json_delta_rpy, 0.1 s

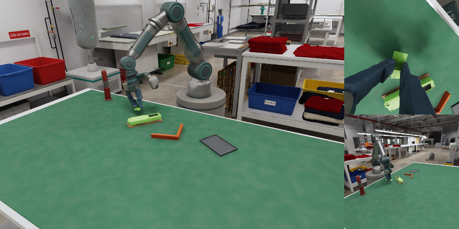R 459 -169 49, -5 20 -98, -24 95 21, 17. Base. Camera 1442 656 588, -77 -48 -43, -52 86 -2

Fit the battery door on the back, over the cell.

{"arm": {"position": {"x": 0.5, "y": 2.0, "z": -0.2}, "rotation": {"roll": 0.2, "pitch": 0.2, "yaw": 2.5}, "grip": 0.11}}
